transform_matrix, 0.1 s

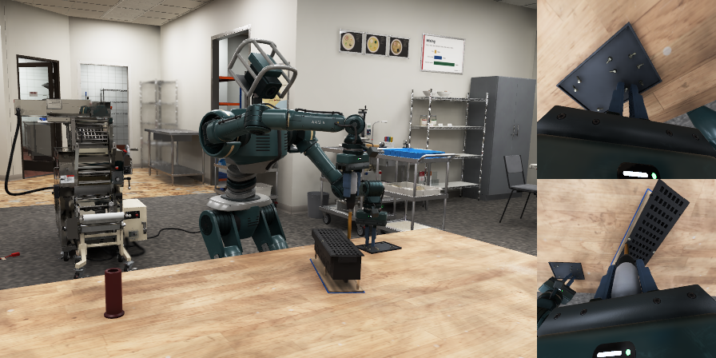R 602 -138 259, -1 0 -100, 0 -100 0, 35. L 483 169 18, 0 0 -100, -90 -44 0, 11. Base. Camera 1454 -1353 502, -70 70 -14, 71 71 2
right matrix: 1.000 0.002 -0.006 0.602 0.002 -1.000 -0.002 -0.138 -0.006 0.002 -1.000 0.259; gripper: 0.035
left matrix: 0.443 -0.896 -0.002 0.483 -0.896 -0.443 -0.004 0.169 0.003 0.003 -1.000 0.018; gripper: 0.011
base: 0.000 0.000 0.000

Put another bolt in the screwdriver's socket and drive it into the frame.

right matrix: 1.000 0.002 -0.010 0.602 0.002 -1.000 -0.004 -0.139 -0.010 0.004 -1.000 0.252; gripper: 0.000
left matrix: 0.443 -0.896 -0.002 0.483 -0.896 -0.443 -0.004 0.170 0.003 0.003 -1.000 0.016
